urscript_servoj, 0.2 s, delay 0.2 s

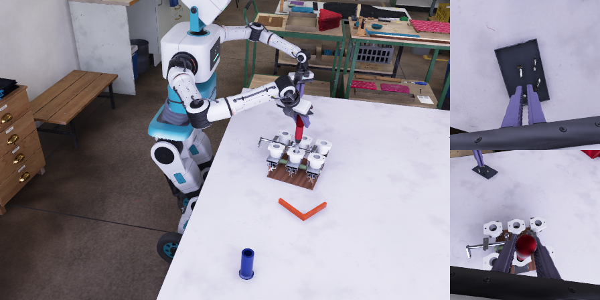R joints 77 63 -61 90 106 -75 -36, 553 -273 264, 31 53 -79, 87 -50 0, 34. L joints 81 50 -97 74 -92 76 -39, 534 370 39, 0 0 -100, -89 -46 0, 10. Torso joints 342. Base. Camera 501 -1699 1041, -15 82 -55, 98 19 2
servoj([1.3449, 1.1062, -1.0682, 1.5667, 1.8492, -1.3148, -0.6215]) # right
rq_move(187) # right
servoj([1.4201, 0.8790, -1.6843, 1.2848, -1.6005, 1.3226, -0.6795]) # left
rq_move(235) # left
set_torso([0.342])
set_base([0.000, 0.000, 0.0000])

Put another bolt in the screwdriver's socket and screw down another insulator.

servoj([1.3806, 1.0945, -1.0529, 1.5577, 1.8516, -1.3607, -0.5989]) # right
rq_move(255) # right
servoj([1.4206, 0.8212, -1.6780, 1.2472, -1.6007, 1.3288, -0.6428]) # left
rq_move(226) # left
set_base([0.000, 0.000, 0.0002])
